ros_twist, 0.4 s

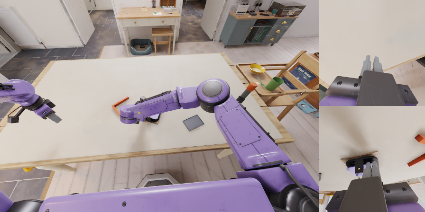R 501 67 53, 47 -17 -86, 38 93 2, 6. L 468 509 126, -1 0 -100, -63 -78 1, 12. Base. Camera 123 -5 655, 59 -5 -80, -8 -100 0

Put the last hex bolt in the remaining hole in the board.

right_twist: {linear: {x: 0.004, y: 0.008, z: -0.008}, angular: {x: 0.00, y: 0.00, z: 0.00}}
right_gripper: {position: 0.000}
left_twist: {linear: {x: 0.000, y: 0.000, z: 0.000}, angular: {x: 0.00, y: 0.00, z: 0.00}}
left_gripper: {position: 0.012}
cmd_vel: {linear: {x: 0.000, y: 0.000}, angular: {z: 0.000}}
